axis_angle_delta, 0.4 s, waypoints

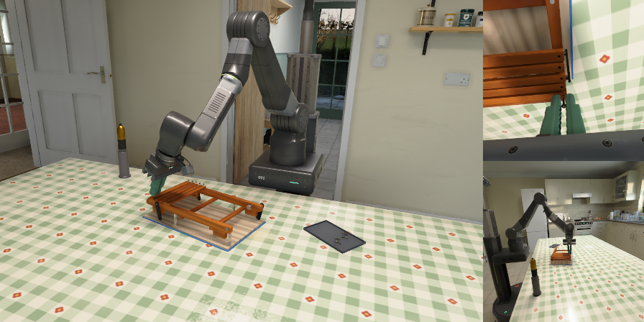R 572 -284 92, -8 -40 -91, 97 -22 1, 6. Base. Camera 1383 274 504, -90 -32 -31, -34 94 3

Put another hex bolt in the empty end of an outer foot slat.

position: -0.1 0.0 -0.4; gripper: 0.0
base: 0.0 0.0 0.0
